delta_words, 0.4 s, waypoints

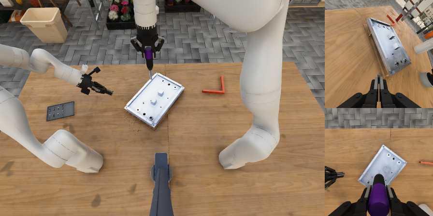R -58 481 538, -1 100 0, 100 1 2, 31. L -290 699 489, 75 66 -5, 42 -54 -73, 2. Camera 808, 0 87 49, 100 0 0

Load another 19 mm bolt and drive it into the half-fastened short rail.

R right 0 tipright 1 close 30 L right 90 up 20 away 30 tipaway 22 cw 13 tipright 22 close 1
